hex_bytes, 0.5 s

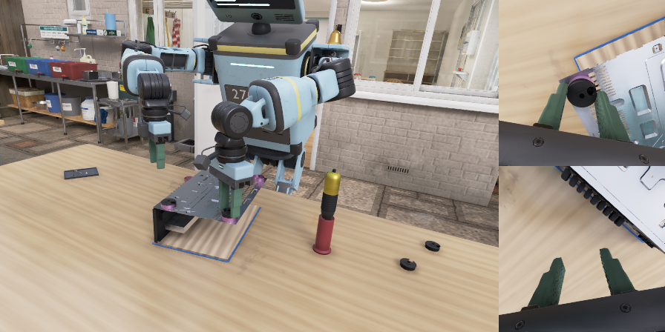R -245 313 848, 0 100 0, 57 0 -82, 46. L -27 348 655, 1 100 -1, -59 1 81, 36. Base. Camera 480, 2 35 94, 100 -5 0

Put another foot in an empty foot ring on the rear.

80080080080080080094F8097FE833800800800FFF800800800
